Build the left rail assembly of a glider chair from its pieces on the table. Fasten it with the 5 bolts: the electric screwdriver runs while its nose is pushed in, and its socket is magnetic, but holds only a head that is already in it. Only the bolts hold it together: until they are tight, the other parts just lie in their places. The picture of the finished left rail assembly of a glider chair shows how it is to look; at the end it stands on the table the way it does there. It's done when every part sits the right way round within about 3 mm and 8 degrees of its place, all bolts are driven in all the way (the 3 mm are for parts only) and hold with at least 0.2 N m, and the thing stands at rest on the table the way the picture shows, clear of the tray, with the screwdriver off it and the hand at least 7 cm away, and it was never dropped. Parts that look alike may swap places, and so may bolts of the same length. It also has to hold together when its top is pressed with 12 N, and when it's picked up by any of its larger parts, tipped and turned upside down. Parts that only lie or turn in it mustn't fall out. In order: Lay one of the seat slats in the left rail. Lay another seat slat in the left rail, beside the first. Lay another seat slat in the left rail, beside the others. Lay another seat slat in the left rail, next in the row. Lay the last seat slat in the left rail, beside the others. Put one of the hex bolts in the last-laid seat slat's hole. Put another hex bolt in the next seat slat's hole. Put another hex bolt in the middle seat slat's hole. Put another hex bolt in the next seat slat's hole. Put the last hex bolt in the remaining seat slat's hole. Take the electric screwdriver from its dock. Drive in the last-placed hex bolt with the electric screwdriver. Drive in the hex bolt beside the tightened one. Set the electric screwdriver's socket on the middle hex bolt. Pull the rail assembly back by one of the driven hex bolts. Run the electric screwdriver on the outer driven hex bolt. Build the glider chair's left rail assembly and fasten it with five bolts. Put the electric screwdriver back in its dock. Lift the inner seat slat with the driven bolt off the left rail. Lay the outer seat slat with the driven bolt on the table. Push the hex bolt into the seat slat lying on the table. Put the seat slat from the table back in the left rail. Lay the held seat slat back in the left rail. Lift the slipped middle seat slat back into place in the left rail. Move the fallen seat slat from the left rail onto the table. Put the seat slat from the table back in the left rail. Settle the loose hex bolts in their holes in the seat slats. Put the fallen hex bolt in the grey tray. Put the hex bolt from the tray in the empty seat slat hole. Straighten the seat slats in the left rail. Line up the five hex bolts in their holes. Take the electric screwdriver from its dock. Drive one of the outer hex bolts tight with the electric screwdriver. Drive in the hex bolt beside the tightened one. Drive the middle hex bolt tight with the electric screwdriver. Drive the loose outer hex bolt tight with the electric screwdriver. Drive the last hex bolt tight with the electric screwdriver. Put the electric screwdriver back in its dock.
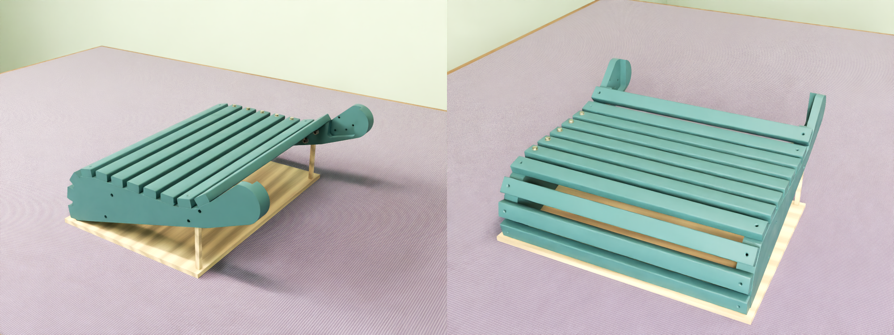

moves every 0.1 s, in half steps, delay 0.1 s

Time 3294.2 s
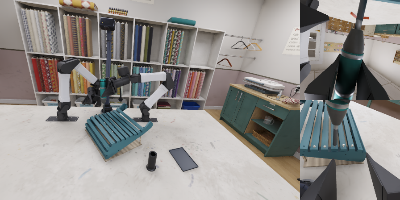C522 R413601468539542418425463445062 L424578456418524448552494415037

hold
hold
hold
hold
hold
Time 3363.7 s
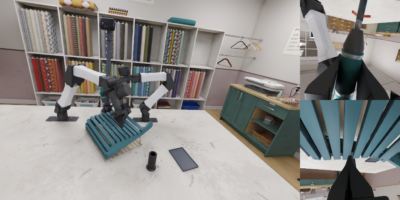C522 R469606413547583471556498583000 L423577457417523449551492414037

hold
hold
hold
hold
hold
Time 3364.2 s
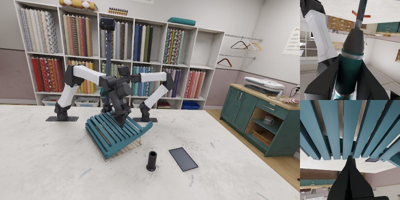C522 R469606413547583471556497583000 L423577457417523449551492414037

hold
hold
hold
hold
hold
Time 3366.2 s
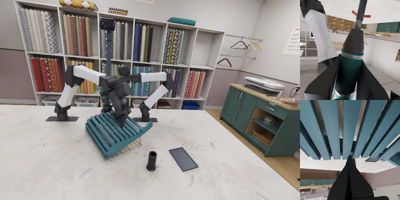C522 R469606413547583471556497583000 L423577457417523449551492414037

hold
hold
hold
hold
hold
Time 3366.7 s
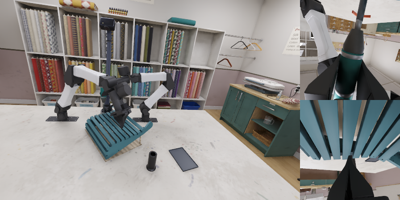C522 R469606413547583471556497583000 L423577457417523449551492414037

hold
hold
hold
hold
hold
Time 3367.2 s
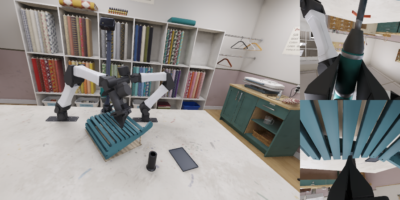C522 R469606413547583471556497583000 L423577457417523449551492414037

hold
hold
hold
hold
hold
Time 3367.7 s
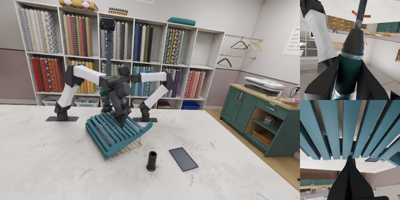C522 R469606413547583471556497583000 L423577457417523449551492414037

hold
hold
hold
hold
hold
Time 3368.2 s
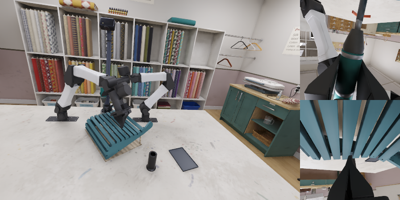C522 R469606413547583471556497583000 L423577457417523449551492414037

hold
hold
hold
hold
hold
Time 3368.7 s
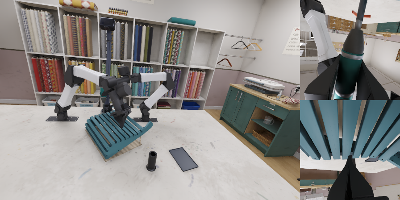C522 R469606413547583471556497583000 L423577457417523449551492414037

hold
hold
hold
R516508503502498499500
R508518500501496502500
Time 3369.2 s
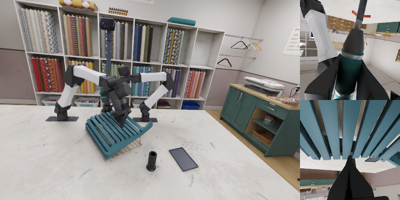C522 R469606413547583471556497583000 L423577457417523449551492414037

R501530496500492508500
R497536495497488512500
R497540495496486513500
R497538495
R499536498
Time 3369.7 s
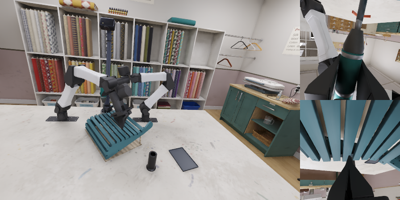C522 R469608413546584471554499584000 L423577457417523449551492414037

R499534498
R501534498502496509500
R500534500
R500536500
hold
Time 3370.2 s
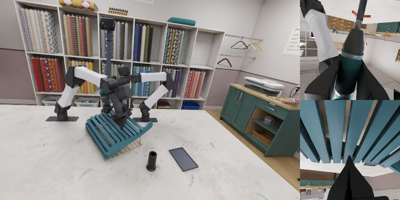C522 R468610412545585471552501585000 L423577457417523449551492414037

hold
hold
hold
hold
hold
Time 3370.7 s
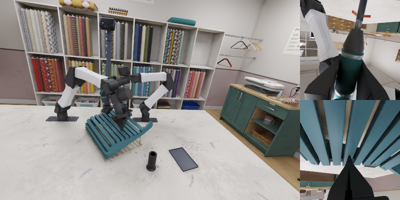C522 R468611412544585472552501585000 L423577457417523449551492414037

hold
hold
hold
hold
hold
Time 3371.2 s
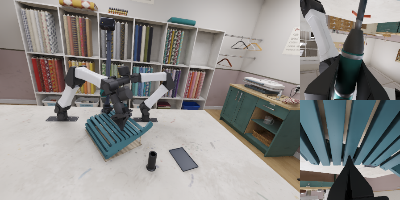C522 R468611412544585472552501585000 L423577457417523449551492414037

hold
hold
hold
hold
hold
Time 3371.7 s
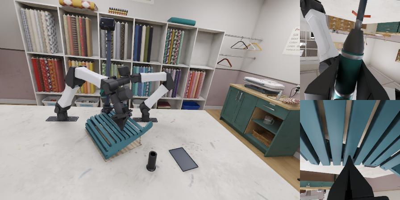C522 R468611412544585472552501585000 L423577457417523449551492414037

hold
hold
hold
hold
hold
